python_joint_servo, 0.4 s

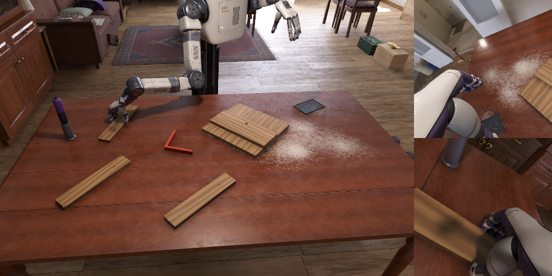R joints 29 11 86 92 -53 -75 49, 163 -716 17, 5 -6 -100, -76 -65 0, 56, tips 15 12 125, 21 83 125, 4 83 125, -13 84 122, -28 86 110. L joints 111 20 -84 105 -105 94 -97, 514 -6 414, 0 0 -100, -100 0 0, 96, tips 15 12 123, 21 -106 124, 4 -106 125, -13 -107 122, -28 -104 102. Torso joints 703. Base. Camera 1397 -1041 856, -64 45 -62, 57 82 0
right.servo_j([0.498, 0.195, 1.499, 1.600, -0.925, -1.314, 0.854])
right.gripper.move(0.056)
right.move_thumb(0.015, 0.012, 0.125)
right.move_index(0.021, 0.083, 0.125)
right.move_middle(0.004, 0.083, 0.125)
right.move_ring(-0.013, 0.084, 0.122)
right.move_little(-0.028, 0.086, 0.110)
left.servo_j([1.932, 0.353, -1.465, 1.827, -1.828, 1.643, -1.690])
left.gripper.move(0.096)
left.move_thumb(0.015, 0.012, 0.123)
left.move_index(0.021, -0.106, 0.124)
left.move_middle(0.004, -0.106, 0.125)
left.move_ring(-0.013, -0.107, 0.122)
left.move_little(-0.028, -0.104, 0.102)
torso.move(0.703)
base.move(0.000, 0.000, 0.000)

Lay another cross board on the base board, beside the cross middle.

right.servo_j([0.501, 0.196, 1.496, 1.606, -0.929, -1.320, 0.852])
right.gripper.move(0.041)
right.move_thumb(0.016, 0.048, 0.116)
right.move_index(0.021, 0.063, 0.122)
right.move_middle(0.004, 0.071, 0.123)
right.move_ring(-0.012, 0.079, 0.121)
right.move_little(-0.027, 0.089, 0.110)
left.servo_j([1.927, 0.359, -1.467, 1.837, -1.832, 1.636, -1.693])
